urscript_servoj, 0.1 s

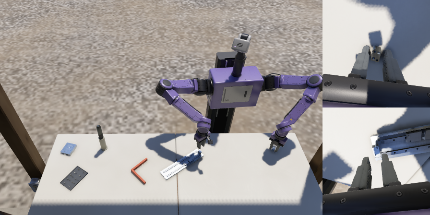R joints 145 64 28 127 -54 -84 -138, 403 -283 86, 0 -1 -100, 52 -86 1, 23. L joints 132 43 30 122 -58 -61 28, 419 219 22, -1 0 -100, 72 69 -1, 30. Torso joints 644. Base. Camera 1464 -602 1486, -72 4 -70, 8 100 -2
servoj([2.5380, 1.1128, 0.4972, 2.2166, -0.9377, -1.4694, -2.4068]) # right
rq_move(191) # right
servoj([2.3035, 0.7475, 0.5243, 2.1216, -1.0171, -1.0698, 0.4850]) # left
rq_move(174) # left
set_torso([0.644])
set_base([0.000, 0.000, 0.0000])

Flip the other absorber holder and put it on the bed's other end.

rq_move(255) # left
set_base([0.000, 0.000, -0.0002])
